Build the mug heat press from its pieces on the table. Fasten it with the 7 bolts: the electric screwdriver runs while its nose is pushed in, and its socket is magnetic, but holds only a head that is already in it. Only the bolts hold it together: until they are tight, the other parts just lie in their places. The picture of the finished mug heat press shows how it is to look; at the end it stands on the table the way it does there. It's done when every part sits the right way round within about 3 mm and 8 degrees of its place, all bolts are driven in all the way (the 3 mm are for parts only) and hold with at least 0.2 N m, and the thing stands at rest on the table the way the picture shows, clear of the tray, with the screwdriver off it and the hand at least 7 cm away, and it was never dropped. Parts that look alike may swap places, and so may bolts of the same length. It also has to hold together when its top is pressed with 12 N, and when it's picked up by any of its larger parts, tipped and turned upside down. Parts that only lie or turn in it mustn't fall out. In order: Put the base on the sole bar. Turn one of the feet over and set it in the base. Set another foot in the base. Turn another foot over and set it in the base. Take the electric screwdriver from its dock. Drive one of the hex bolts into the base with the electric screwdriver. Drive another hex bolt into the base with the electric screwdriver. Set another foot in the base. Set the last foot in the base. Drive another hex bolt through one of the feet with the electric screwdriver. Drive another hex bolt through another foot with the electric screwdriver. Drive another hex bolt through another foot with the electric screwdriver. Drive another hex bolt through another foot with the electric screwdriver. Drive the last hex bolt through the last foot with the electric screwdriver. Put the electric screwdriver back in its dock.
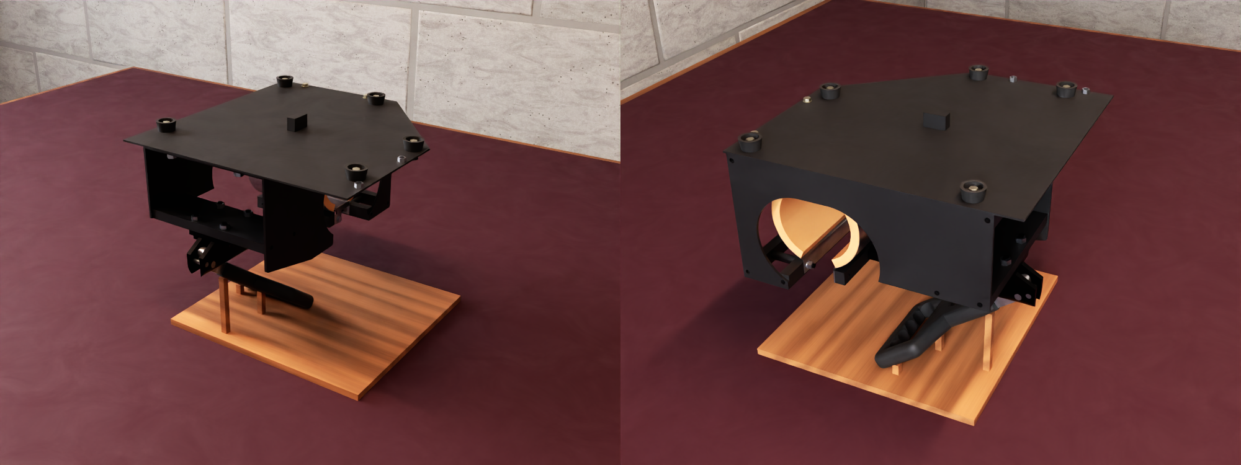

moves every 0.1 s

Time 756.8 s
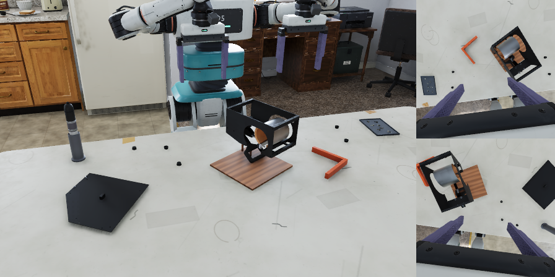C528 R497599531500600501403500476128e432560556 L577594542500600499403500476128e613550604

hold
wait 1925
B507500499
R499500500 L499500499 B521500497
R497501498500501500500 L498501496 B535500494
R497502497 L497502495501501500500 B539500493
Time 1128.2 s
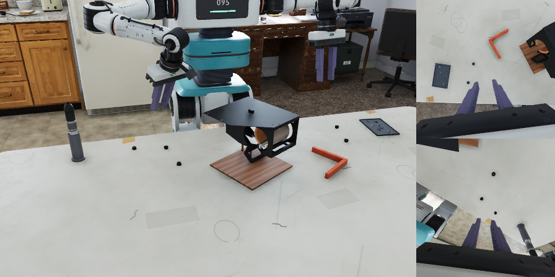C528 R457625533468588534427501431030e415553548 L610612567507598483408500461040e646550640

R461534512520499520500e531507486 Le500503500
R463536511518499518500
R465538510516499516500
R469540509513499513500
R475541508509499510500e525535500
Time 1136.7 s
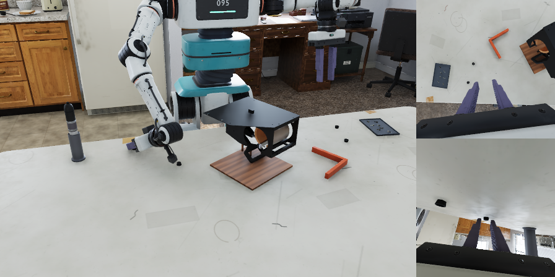C528 R431665540439550562428500430027e441581545 L610612567507598483408500461040e646549640

R500504500
R500503500
R499502500
hold
R499502500500501500497
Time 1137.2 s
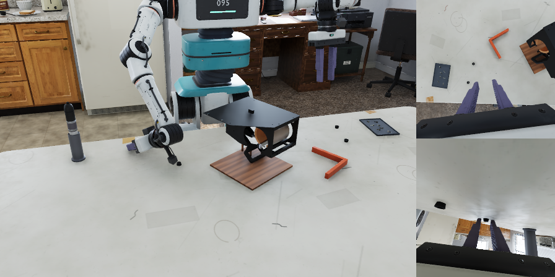C528 R432666540439549562428500430027e441582545 L610612567507598483408500461040e646549640

hold
hold
hold
R499502501499500499497
hold
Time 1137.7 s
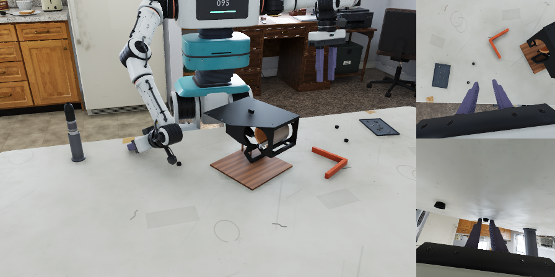C528 R432666540440550563428500431022e441582545 L610612567507598483408500461040e646549640

R499502501500500500497
hold
R499502501500500500497
hold
R499502501499500500497
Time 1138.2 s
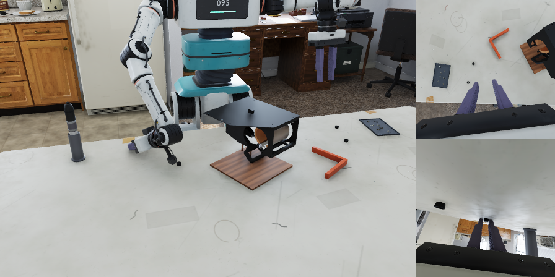C528 R432666540440549563428500431016e441582545 L610612567507598483408500461040e646549640

hold
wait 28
R499500500
R499496500500499499500
R499493500497499497500
R499493500492500492500
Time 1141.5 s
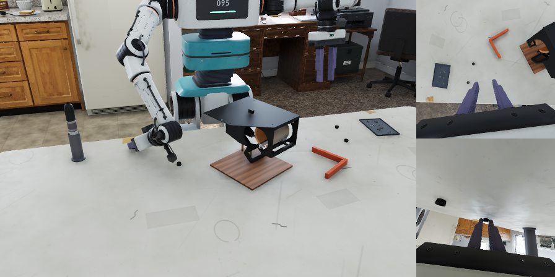C528 R431664540440552561428500430016e438579545 L610612567507598484408500461040e646549640

R499495501487501487500
R500496502482501482500
R500497501478500479500e434463523
R500498501476500476500
R501500502476500475500
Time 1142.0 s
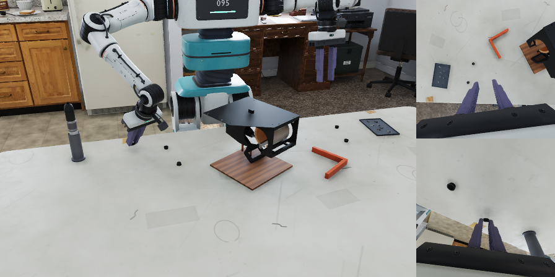C528 R431662541465587535428499430016e405561555 L610612567507598484408500461040e646549640

R501502501475500475500
R501505501476500475500
R501507501477500477500
R500508500480500480500
R500507499485500485500
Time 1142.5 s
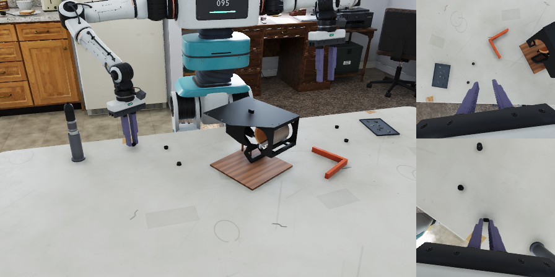C528 R431665541507599492428499431016e379557589 L610612567507598483408500461040e646549640

R501506499490500490500
R501507499496500495500
R500506499
hold
hold
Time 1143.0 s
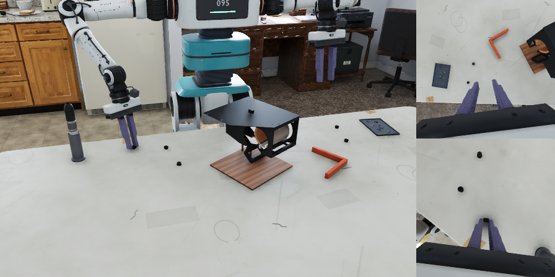C528 R431667540517597483428500431016e377557594 L610612567507598483408500461040e646549640

hold
R499501501500500500500
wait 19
R500501500500500500511
hold
hold
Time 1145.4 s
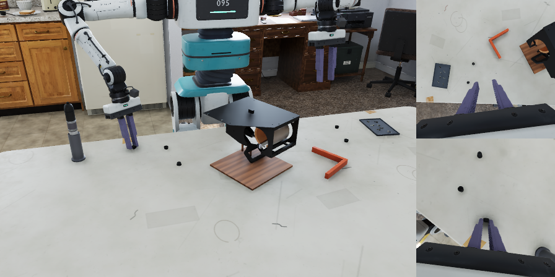C528 R431667541517597482428500431016e377557594 L610612567507598483408500461040e646549640

hold
hold
hold
hold
R499498498
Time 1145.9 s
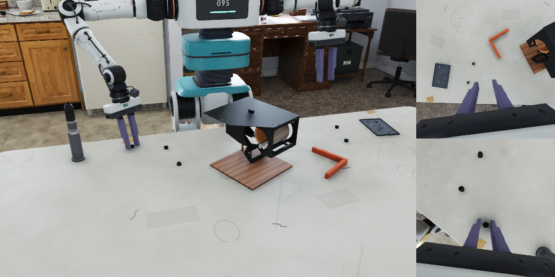C528 R431667541517597483428500431027e377557594 L610612567507598483408500461040e646549640

R499494499
R500490500
R500490500
R500493499
hold
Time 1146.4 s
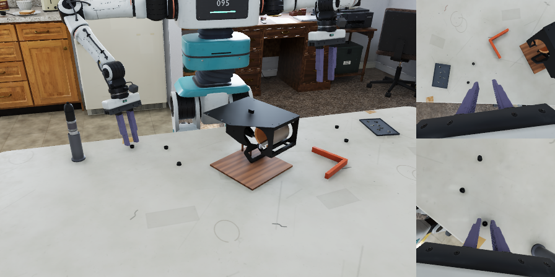C528 R431663541517597483428500431027e376556597 L610612567507598483408500461040e646549640

hold
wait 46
R501502500
R502504500
R501504500
R501503500
